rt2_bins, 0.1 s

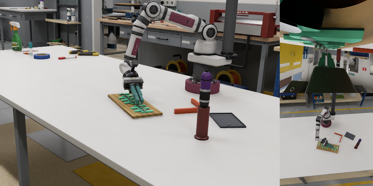R 460 46 805, 42 84 -35, -90 44 0, 6. Camera 1346 1030 1213, -64 -71 -27, -75 66 2

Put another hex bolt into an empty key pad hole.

0 128 127 128 128 128 128 243
